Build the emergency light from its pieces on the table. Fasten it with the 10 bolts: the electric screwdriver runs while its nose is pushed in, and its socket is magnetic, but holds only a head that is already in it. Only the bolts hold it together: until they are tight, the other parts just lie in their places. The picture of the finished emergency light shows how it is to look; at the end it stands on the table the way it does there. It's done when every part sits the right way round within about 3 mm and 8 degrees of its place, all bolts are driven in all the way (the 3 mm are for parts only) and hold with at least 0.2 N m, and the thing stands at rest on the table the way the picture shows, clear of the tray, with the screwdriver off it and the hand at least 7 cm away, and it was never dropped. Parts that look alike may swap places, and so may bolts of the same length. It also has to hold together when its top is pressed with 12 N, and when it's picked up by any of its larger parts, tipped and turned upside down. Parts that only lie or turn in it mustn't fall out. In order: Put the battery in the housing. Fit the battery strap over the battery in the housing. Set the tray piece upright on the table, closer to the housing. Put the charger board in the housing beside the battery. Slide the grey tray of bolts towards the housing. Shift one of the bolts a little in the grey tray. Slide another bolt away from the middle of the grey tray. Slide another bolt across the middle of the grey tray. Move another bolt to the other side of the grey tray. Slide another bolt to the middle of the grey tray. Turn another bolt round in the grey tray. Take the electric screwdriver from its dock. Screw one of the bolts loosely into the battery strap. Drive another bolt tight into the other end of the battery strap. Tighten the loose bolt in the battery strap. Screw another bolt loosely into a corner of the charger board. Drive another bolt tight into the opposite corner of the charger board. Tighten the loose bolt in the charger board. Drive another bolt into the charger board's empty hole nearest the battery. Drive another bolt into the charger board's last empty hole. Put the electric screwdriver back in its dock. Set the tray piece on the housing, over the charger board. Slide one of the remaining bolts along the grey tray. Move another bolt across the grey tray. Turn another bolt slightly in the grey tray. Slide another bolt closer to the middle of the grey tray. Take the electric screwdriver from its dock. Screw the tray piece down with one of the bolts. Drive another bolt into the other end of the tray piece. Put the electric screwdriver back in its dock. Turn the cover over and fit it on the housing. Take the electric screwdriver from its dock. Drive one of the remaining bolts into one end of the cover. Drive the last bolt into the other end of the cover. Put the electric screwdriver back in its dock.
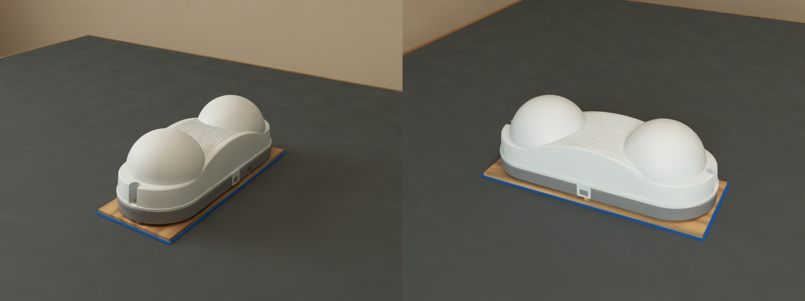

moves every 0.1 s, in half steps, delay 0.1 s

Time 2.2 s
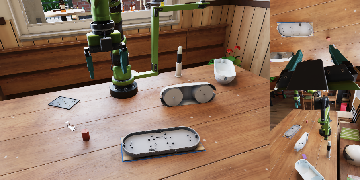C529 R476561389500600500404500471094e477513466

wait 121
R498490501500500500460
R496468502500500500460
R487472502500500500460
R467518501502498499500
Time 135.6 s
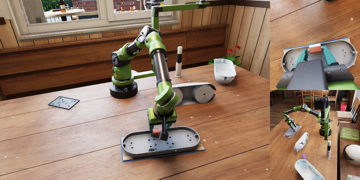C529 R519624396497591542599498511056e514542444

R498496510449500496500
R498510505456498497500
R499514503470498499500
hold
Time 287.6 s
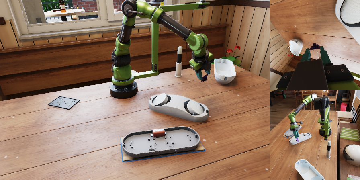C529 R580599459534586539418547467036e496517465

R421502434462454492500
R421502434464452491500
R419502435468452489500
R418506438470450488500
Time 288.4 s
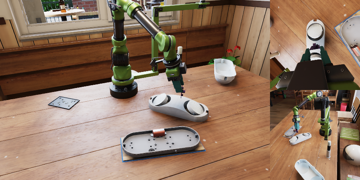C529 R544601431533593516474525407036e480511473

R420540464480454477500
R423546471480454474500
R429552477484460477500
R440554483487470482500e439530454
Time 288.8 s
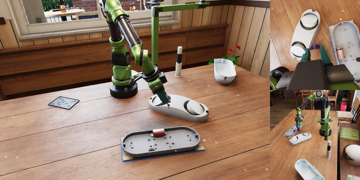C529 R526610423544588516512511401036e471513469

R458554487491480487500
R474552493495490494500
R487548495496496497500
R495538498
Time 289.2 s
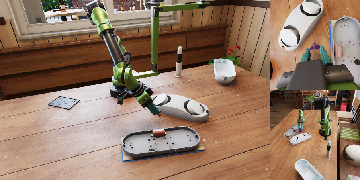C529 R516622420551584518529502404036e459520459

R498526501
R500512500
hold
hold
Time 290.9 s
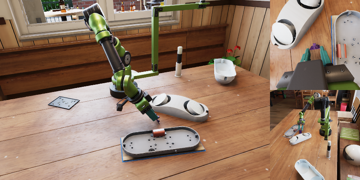C529 R516628419551584517529501404036e458523454

R484510495
R482512495
R485514496
R487514495
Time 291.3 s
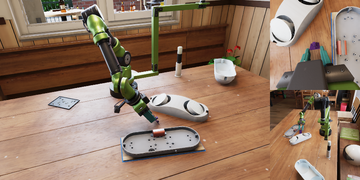C529 R512630418552584517529501404036e456524453

R487516495
R489518496
R490518498
R492518497
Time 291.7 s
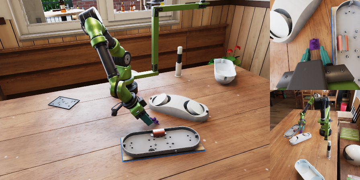C529 R510633418552584517529501404036e454526452

R494514496
hold
hold
hold
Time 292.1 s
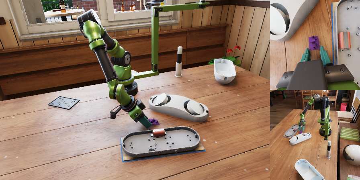C529 R508636417552584517530502404036e453528450

hold
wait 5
R500502500
hold
hold
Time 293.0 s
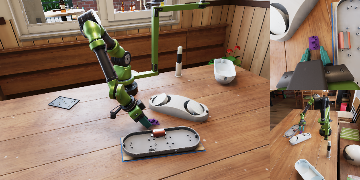C529 R508636417552584517529501404036e453528450

hold
hold
R500500500500498500514
R500500500500498500511
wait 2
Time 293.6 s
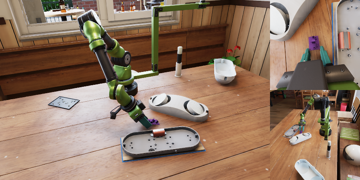C529 R508636417552584518530501405039e453528450

hold
hold
hold
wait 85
R500488500504506504500
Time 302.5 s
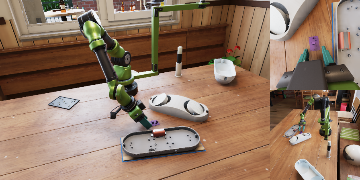C529 R508636417551584518530501405047e453528450

R500470500509510509471
R503470501515520517500
R504482503521532525500
R505490502522540531500
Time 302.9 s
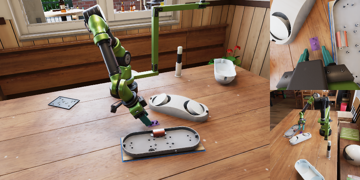C529 R508632417547586519521510403047e458524453

R507492501520544532500
R510494502516546532500
R510496502513546531500
R508496503511548530500
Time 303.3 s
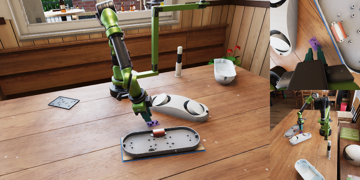C529 R510630418529594520480526406018e470520455

R508498503506550530500
R511500504503550528500
R511500504499552525500
R511502504496554524500
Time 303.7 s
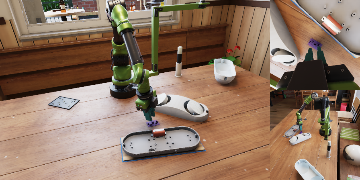C529 R512629418515598515441521422018e480517458

R510504502495554521500
R508504503491554518500
R505506502489554514500
R505514502489546510500
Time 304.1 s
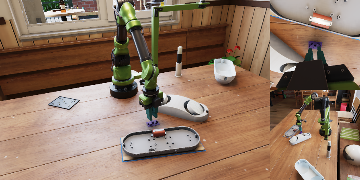C529 R514630419504600506413506452018e488516463

R503524501492534506500
R501520502496520504500
hold
hold
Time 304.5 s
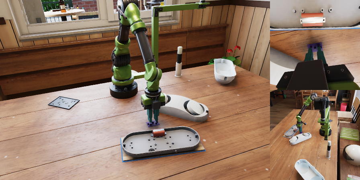C529 R515634419500600500404500472018e492516463

hold
R500500500
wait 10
R500506500
R499514498
R500516500500500500497
R500508500
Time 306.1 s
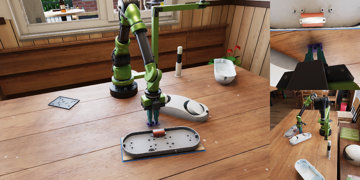C529 R515635419500600500404500472018e493517462

hold
hold
R500500500500500500497
hold
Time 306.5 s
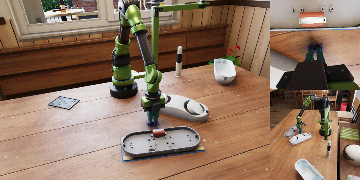C529 R515636419500600500404500472015e493517462

R500500500500500500497
hold
R500500500500500500497
hold
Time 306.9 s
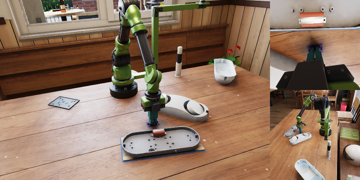C529 R515636419500600500404500472008e493517462

hold
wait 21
R500492500
R501472497
R503456483500502500500
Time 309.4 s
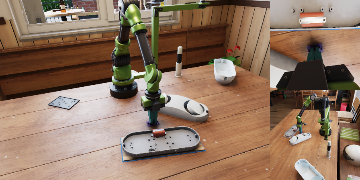C529 R515635419500600500404500472006e493517462

R505452457500508500500
R510458435500512500500
R515470417499512498500
R515482410499514498500
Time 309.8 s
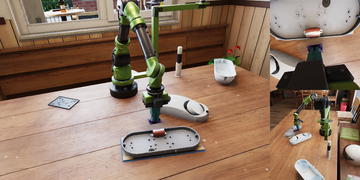C529 R517625408500600500403500478006e492516463

R514494415500514500500
R512506429500510500500
R509520446499506498500
R505530464499506498500
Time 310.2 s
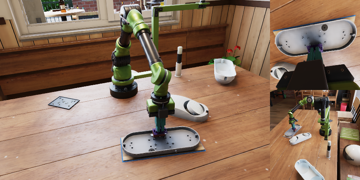C529 R520625391501600501401501486006e495524452

R503534483
R500528496
R500514500
hold
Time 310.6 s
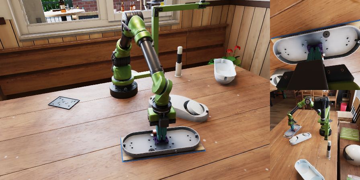C529 R520631388501600500401501489006e497529447

hold
hold
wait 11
R500502500501498502500
R497504499
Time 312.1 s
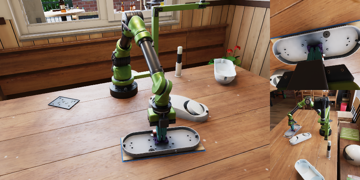C529 R520631388501600500401501488006e497529447

hold
hold
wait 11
R500502500
hold
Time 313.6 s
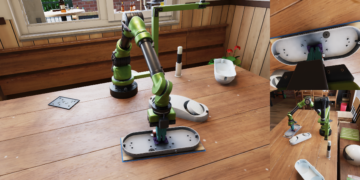C529 R520632388500600501401500488006e497529447

hold
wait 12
R500500500499500503508
hold
R500500500500500500500
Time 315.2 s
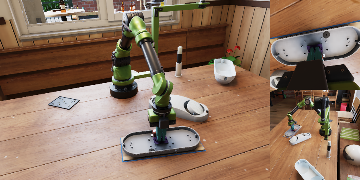C529 R520632388499600500401499488007e497529447

hold
hold
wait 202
R498494501
R494472501
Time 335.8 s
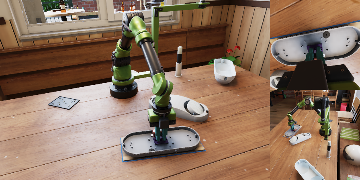C529 R520632388500600500401500488014e497529447

R480454505500500500496
R453454517500502500500
R429466528500506500500
R415482536500510500506
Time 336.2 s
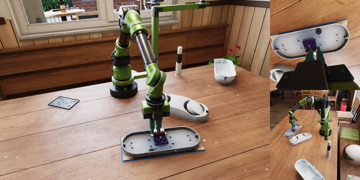C529 R512623390500600500401500489014e494524451

R407494537502510499515
R404500536502510499500
R403502535501512502494
R404504536501512502500
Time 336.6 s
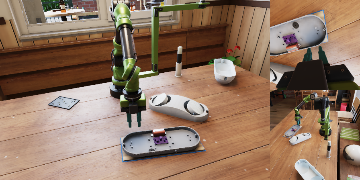C529 R492622398500600500400500497026e485518459

R406504540500512500500
R408502544500512500500
R410502547501510502500
R412504552501510502500
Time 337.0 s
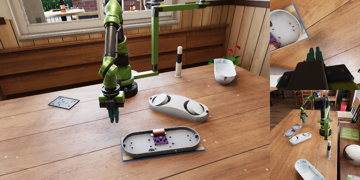C529 R471622407500600500400500506010e478514465

R417504557500512500500
R421502561500512500500
R426502566503512501500
R428504571503512501500
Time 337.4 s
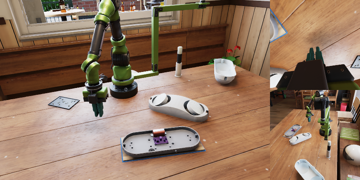C529 R453623420500600500401500515010e473512471

R429502573500510500500
R432502574500510500500
R432504574501512502500
R430504575501512502500
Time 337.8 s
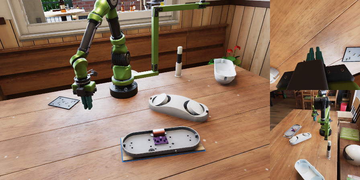C529 R437624436501600500403501523010e470510478

R431502577500512500500
R434504573502512499500
R437508567503510501500
R442514562501508502500
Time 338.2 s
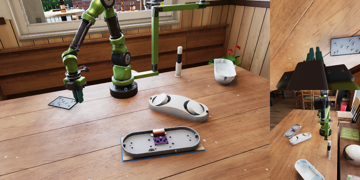C529 R422625453501600500405501532010e466509481

R450520556501506502500
R460528545501504502500
R470534530500502500500e467516469
R484536517
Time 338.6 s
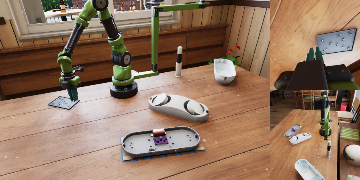C529 R412630464500600500407500536010e459511479

R494530505e482514469
R498516501
R500504500
hold
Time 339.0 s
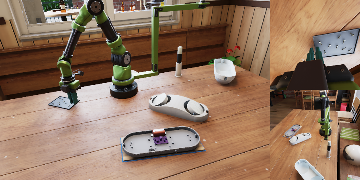C529 R410635465501600500407501536010e455514473

R500500500
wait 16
R500504500
R498510501500502500500
R497514499
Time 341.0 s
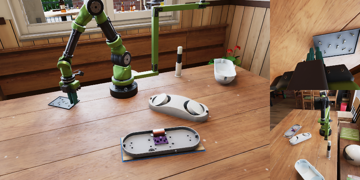C529 R410636465500600500407500536010e454515473

R497512499
R499508498
R505504497
R511500495
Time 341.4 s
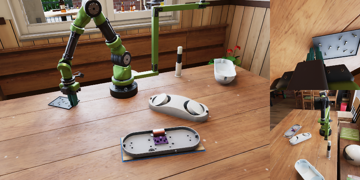C529 R410638465500600500407500536010e452516471

R515500490
R526500485
R544500476
R556500470
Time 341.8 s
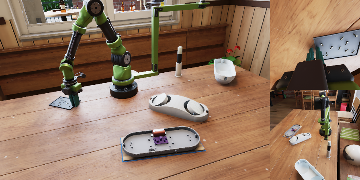C529 R413638463499600500407499537011e454515471

R559500466
R561500465
R564500466
R558500469
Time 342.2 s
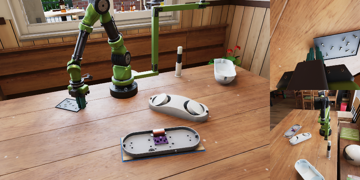C529 R425638456499600501407499537010e461514471

R555500471
R556502470
R556502468
R556502468
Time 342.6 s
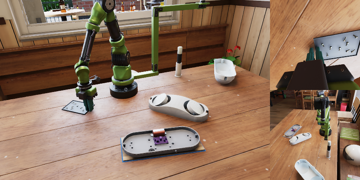C529 R436638450499600500407499537011e467512471

R556502468
R556502468
R556500468
R556500468e530502492
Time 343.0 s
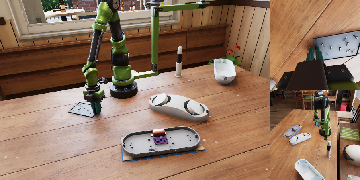C529 R447638444499600501407499537011e472512470

R556500468
R556500468
R553500467
R553500467
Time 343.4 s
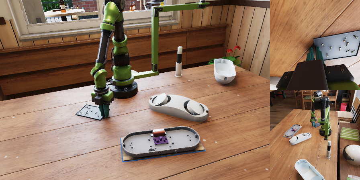C529 R457638438499600501407499537010e479513468

R555500466
R556502468
R554502469
R555502466
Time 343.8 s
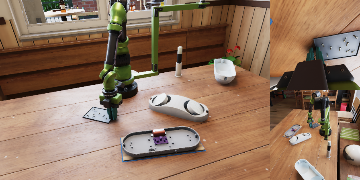C529 R469638431499600501407499537011e484513467

R556500465
R552500470
R534500479
R521500488
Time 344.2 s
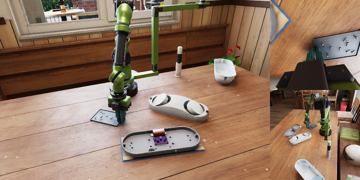C529 R478638425499600501407499537011e489515465

hold
hold
hold
hold
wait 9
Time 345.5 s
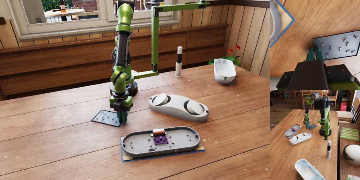C529 R480638424500600501407499537011e490515465

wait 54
R503494496500498500505
R496474496501494502500
R483452493500488504500
R467444487504478509500
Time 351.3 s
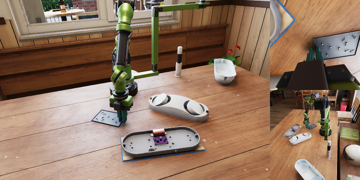C529 R479636424499600501406498535014e490514467

R459446480506472513500
R457454477506472513500
R463464478506476513500
R469472482506484508500
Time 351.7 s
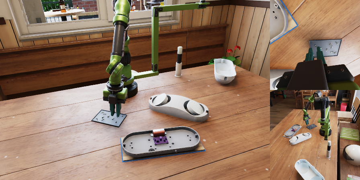C529 R471624420490599504402490517016e487512472

R476480487504490504500
R488490493
hold
hold
